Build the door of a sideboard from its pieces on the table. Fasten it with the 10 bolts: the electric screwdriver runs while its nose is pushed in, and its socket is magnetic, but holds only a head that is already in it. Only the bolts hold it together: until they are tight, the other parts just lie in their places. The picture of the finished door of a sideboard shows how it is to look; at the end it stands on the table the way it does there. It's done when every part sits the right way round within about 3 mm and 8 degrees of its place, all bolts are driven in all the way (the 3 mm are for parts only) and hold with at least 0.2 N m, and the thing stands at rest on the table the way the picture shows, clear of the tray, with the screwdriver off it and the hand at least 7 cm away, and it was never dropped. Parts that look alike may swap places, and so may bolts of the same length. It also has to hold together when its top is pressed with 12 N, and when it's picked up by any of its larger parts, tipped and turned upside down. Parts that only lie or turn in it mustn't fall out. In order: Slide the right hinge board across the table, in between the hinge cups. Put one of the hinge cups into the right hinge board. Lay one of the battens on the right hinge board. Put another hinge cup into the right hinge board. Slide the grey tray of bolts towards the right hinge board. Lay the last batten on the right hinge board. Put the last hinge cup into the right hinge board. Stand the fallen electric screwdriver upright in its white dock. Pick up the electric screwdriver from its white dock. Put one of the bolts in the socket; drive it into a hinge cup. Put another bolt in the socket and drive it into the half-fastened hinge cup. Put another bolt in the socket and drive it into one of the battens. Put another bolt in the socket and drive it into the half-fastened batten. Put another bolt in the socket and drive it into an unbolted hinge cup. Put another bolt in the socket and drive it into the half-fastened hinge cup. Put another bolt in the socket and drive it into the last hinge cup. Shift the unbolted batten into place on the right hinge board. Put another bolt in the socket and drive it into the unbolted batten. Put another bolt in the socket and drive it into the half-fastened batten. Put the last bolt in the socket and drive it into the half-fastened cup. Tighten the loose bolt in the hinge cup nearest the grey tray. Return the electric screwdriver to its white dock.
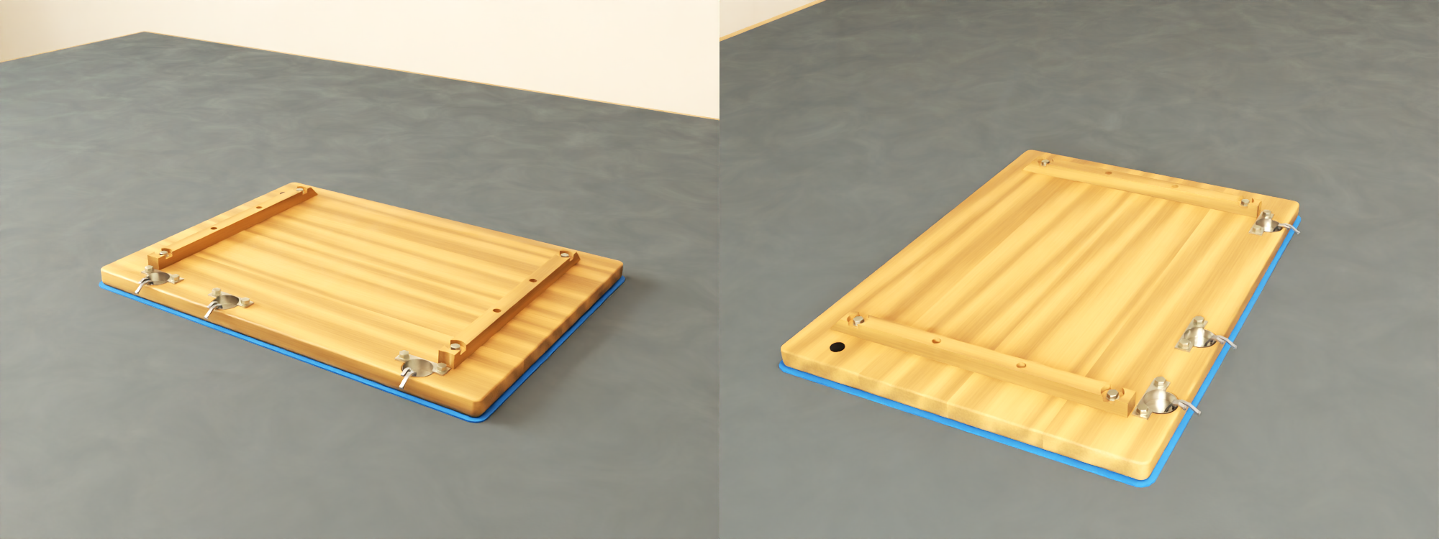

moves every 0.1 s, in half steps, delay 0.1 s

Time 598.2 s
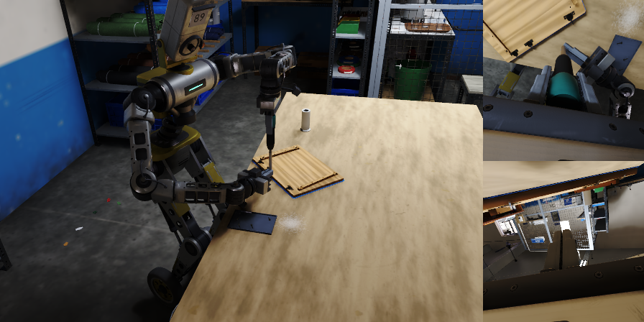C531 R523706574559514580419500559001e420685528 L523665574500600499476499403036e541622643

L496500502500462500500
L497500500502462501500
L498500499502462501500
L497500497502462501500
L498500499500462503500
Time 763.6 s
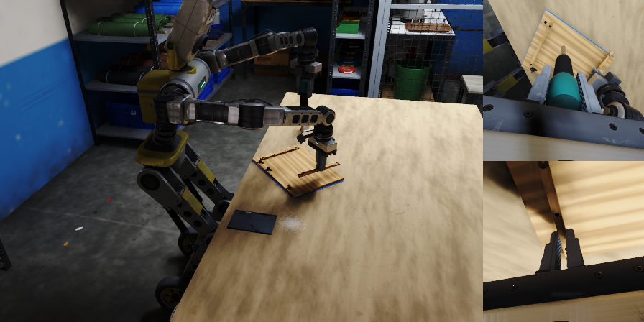C531 R570713584500600499455501589009e506641556 L559654625500600500571500430036e527620687

R478522473
R482520479500498500500
R488516487
R495512493
R500508497
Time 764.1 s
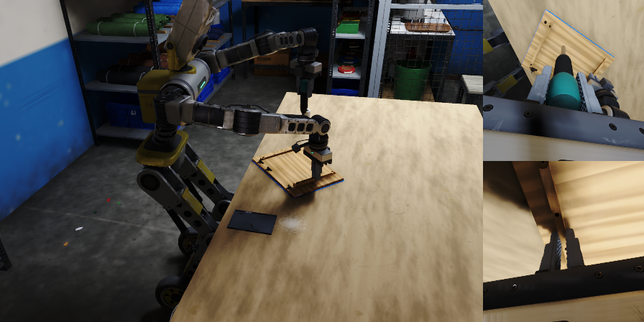C531 R565718578500600500454501589009e503643549 L559654625500600500571500430036e527620687

hold
hold
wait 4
R500504500
R500506500
R500506500
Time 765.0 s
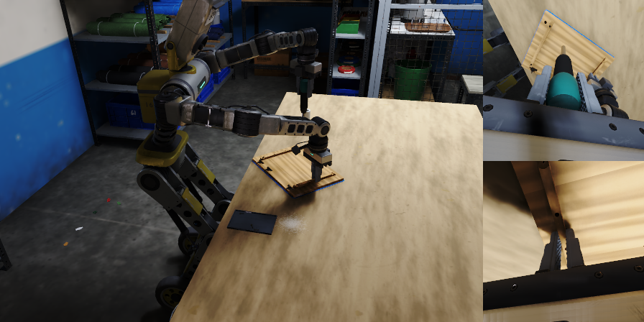C531 R565720578501600500454501589009e503643548 L558654625500600500571500430036e527620687

R502504501
hold
R499504504
hold
R496504505
R495504503
